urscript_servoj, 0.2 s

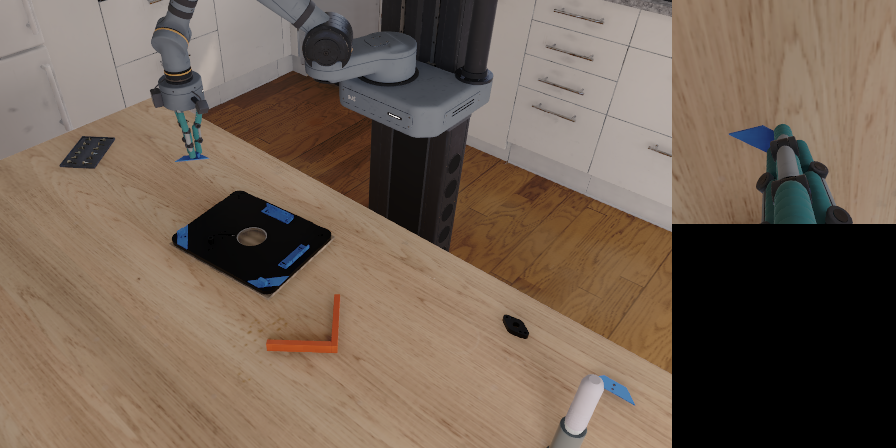R joints 20 31 41 112 -8 31 -7, 427 -322 827, 0 1 -100, -79 -61 0, 10. Torso joints 743. Base. Camera 1121 822 1651, -56 -52 -64, -68 73 0
servoj([0.3428, 0.5479, 0.7168, 1.9599, -0.1330, 0.5488, -0.1153])
rq_move(235)
set_torso([0.743])
set_base([0.000, 0.000, 0.0000])

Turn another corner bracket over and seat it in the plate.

rq_move(241)
set_base([0.000, 0.058, 0.0015])
